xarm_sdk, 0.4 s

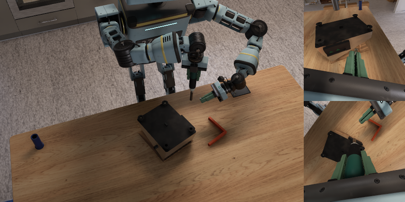R 473 44 1169, 0 1 -100, 51 86 1, 33. L 444 128 929, -1 -92 -40, -95 13 -28, 3. Base. Camera 1402 -428 2300, -59 17 -79, 31 95 -2
right.set_servo_cartesian([473.4, 43.6, 1168.8, 179.6, 0.0, 149.6])
right.set_gripper_position(252)
left.set_servo_cartesian([443.8, 128.4, 928.8, -144.6, -61.0, -129.9])
left.set_gripper_position(22)
base.move(0.0, 0.0, 0.0)

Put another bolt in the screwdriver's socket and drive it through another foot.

right.set_servo_cartesian([473.2, 43.3, 1170.3, 179.6, -0.1, 149.6])
right.set_gripper_position(0)
left.set_servo_cartesian([462.9, 67.3, 958.1, -169.2, -80.5, -101.2])
left.set_gripper_position(1)
